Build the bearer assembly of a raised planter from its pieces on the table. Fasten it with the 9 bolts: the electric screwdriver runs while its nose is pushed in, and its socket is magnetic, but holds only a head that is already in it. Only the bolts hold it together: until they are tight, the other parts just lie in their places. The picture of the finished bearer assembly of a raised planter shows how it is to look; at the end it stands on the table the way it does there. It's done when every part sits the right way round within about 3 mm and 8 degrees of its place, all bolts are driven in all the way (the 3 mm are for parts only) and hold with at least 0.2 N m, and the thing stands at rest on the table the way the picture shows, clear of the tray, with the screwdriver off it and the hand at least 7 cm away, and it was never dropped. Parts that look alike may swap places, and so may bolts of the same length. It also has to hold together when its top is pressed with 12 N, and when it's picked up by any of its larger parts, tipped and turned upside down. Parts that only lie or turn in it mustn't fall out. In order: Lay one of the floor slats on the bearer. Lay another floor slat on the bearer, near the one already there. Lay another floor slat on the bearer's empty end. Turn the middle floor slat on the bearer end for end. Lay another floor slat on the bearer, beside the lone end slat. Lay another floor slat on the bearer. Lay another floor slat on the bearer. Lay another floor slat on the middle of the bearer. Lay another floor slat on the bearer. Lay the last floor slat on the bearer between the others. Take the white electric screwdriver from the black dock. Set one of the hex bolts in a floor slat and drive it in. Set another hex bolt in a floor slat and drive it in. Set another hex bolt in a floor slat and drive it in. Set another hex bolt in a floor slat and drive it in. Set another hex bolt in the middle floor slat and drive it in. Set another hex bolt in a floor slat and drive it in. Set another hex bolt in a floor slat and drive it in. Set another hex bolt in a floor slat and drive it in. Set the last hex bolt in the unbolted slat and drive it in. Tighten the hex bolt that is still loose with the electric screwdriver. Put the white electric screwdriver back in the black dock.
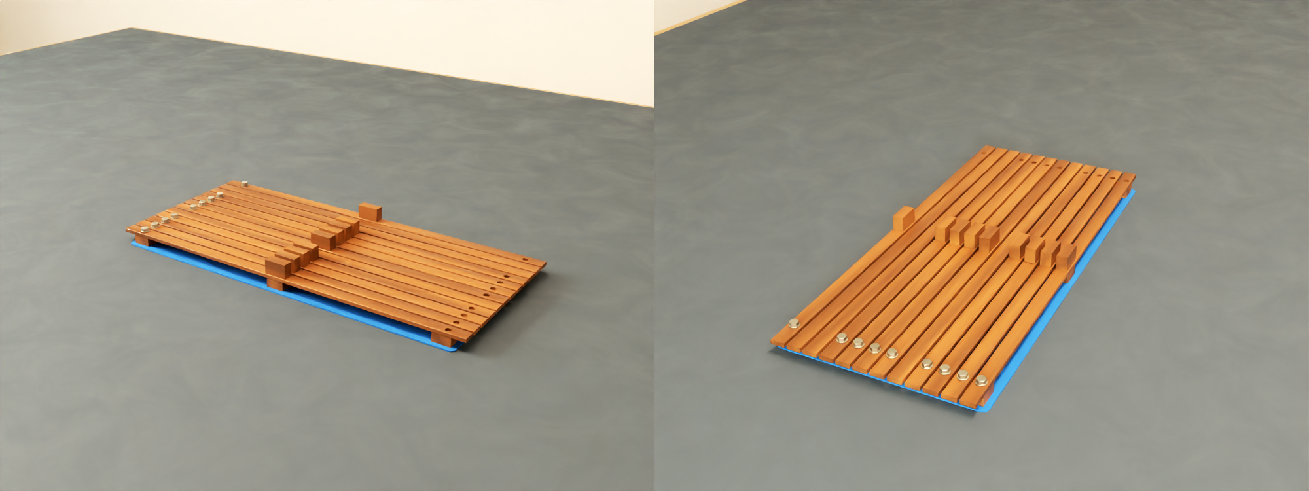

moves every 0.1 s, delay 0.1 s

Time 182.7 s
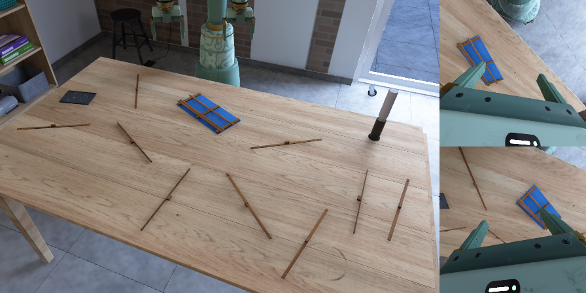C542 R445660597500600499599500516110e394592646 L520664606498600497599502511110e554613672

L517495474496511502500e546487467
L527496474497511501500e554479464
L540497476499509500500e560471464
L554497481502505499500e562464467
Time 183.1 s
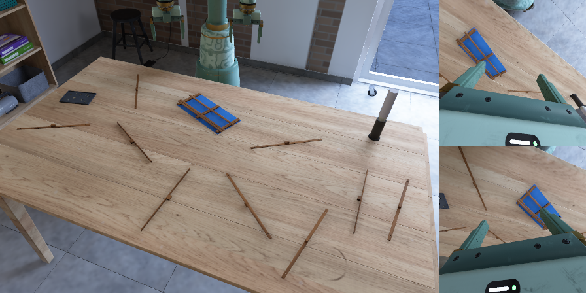C542 R445660596500600499599500516110e394592646 L531663596497600493600503495110e576605658

L565496485504501499500e560459473
L570493488504496499500e555456481
R500499501 L569490491504493499500e547457488
L562489495504491499500e538463494
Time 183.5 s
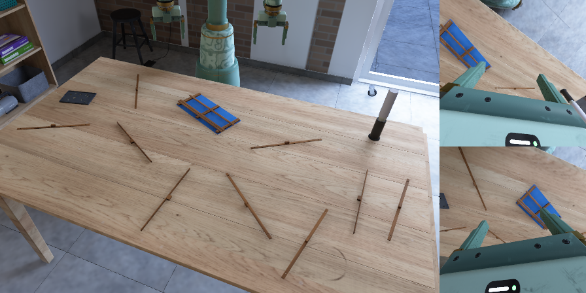C542 R445660597500600499599500516110e394592646 L563660590500600499600500501110e599587650

L548489498503492500500e528471499
L530492500501494500500
L514496500
hold
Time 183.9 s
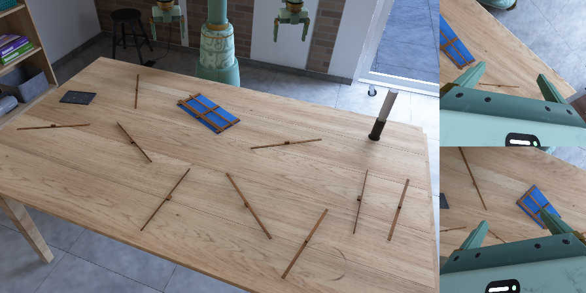C542 R445660597500600499599500516110e394592646 L574657590499600500600501508110e607579650

hold
hold
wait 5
R500499500 L500499500
hold
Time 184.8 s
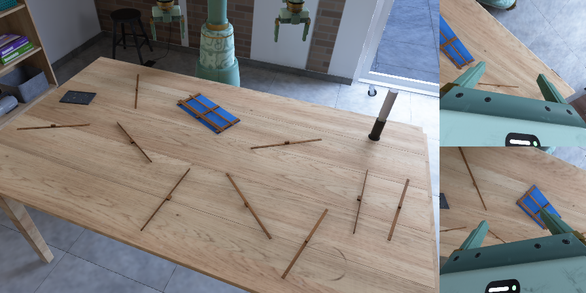C542 R445660597500600500599500516110e394592646 L574657590500600500600500508110e607579650

Re498504499
hold
Re497506498 Le505502498
hold
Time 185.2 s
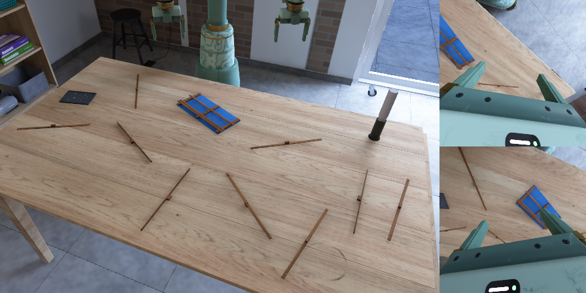C542 R445659597500600499599500516110e393593646 L574657590500600500600500508110e608580650

Re496508498 Le505506499
Re496509497 L500498500
Re495511497 Le506510499
R500498500e496509496 Le505508499
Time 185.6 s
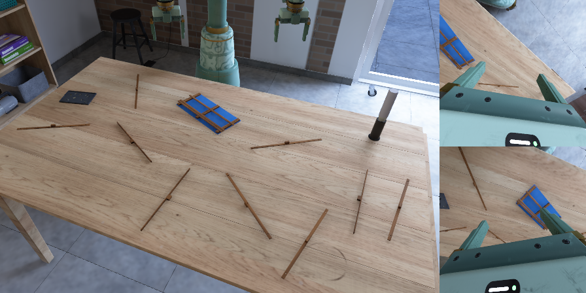C542 R445659597500600499599500516110e391597645 L574657590500600500600500508110e610583650

Re496510496 Le505510499
R500499500e496511495 Le505510499
Re496512495 Le505511499
Re495512494 Le505511498
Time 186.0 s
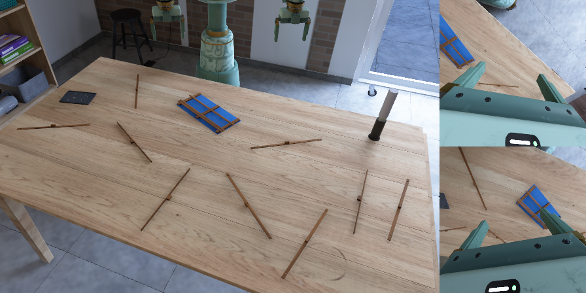C542 R445659597500600499599500516110e389601643 L574657590500600500600500508110e612587649

Re495512494 Le505511498
Re495512493 Le505512498
Re495512493 Le505512498
Re495512492 Le505513498
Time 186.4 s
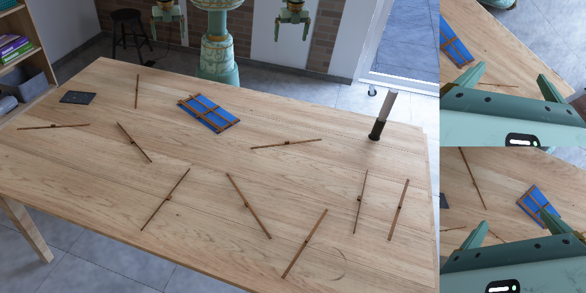C542 R445659597500600499599500516110e387607640 L574657590500600500600500508110e615592649

Re495512492 Le505512497
Re496511492 Le505512497
Re496511491 Le504513497
Re496511491 Le504513497
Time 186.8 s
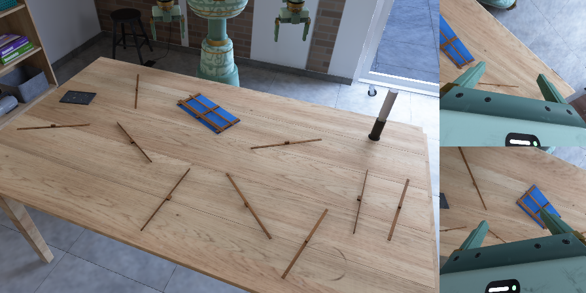C542 R445659597500600499599500516110e385611637 L574657590500600500600500508110e617598648

Re496511491 Le504512496
Re496510491 Le504512496
Re496509491 Le504512496
Re496508491 Le504511496
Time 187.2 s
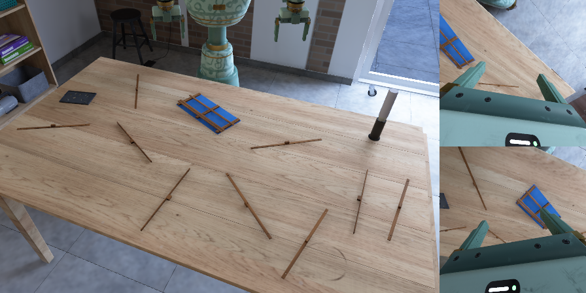C542 R445659597500600499599500516110e383616634 L574657590500600500600500508110e619603647

Re497508491 Le503511496
Re497507492 Le503511496
Re498507492 Le502510496
hold
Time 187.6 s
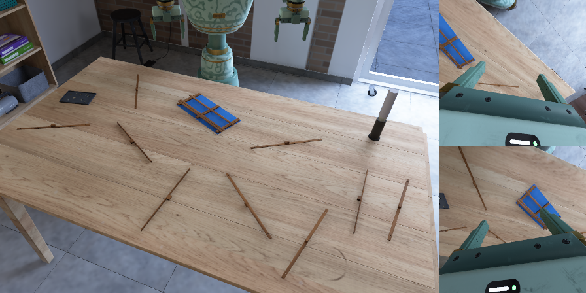C542 R445659597500600499599500516110e382619630 L574657590500600500600500508110e620608645

Re498506493 Le502508497
Re498506493 Le502510496
R500502501 L500502501
Re498504494 Le502506497
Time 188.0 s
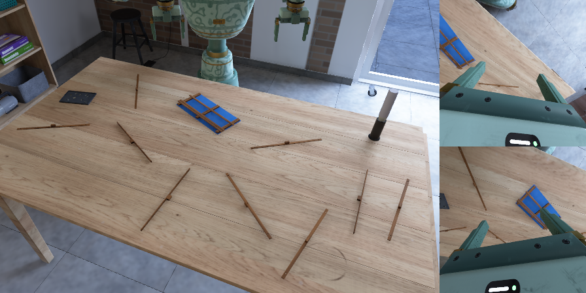C542 R445659597500600499599500516110e382621628 L574657590500600500600500508110e621611644

hold
Re499505494 Le502507497
hold
hold
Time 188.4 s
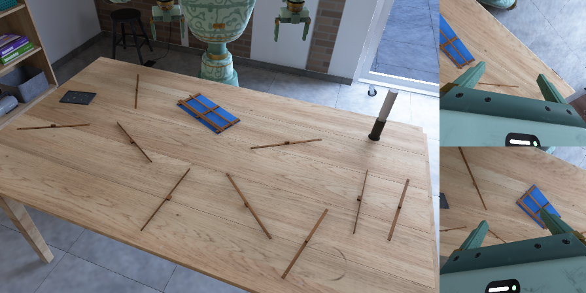C542 R445660597500600499599500516110e381623626 L574657590500600500600500508110e621613643

hold
R500501501e499503497 L500501501e501505498
hold
hold
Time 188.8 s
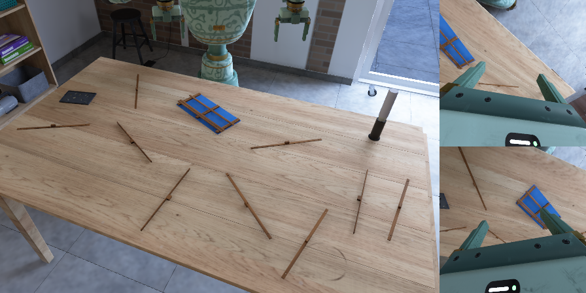C542 R445660597500600499599500516110e381623625 L574657590500600500600500508110e622614643

hold
hold
hold
hold
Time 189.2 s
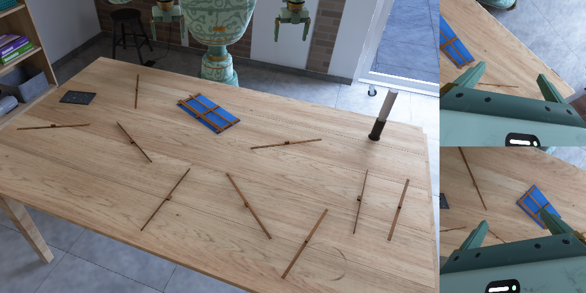C542 R445659597500600499599500516110e381623625 L574657590500600500600500508110e622614643

hold
hold
hold
R500502501e499497500 L500502500
R500507500e497495499 L500507500
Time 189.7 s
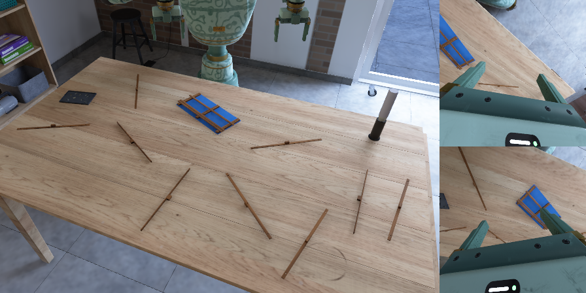C542 R445660597500600499599500516110e381622625 L574657590500600500600500508110e622614643

R500513500e496497498 L500513500501500500500e502505499
R500518500e495503497 L500519500
R500522500 L500522500
R500527500e496517495 L500527500e505520498
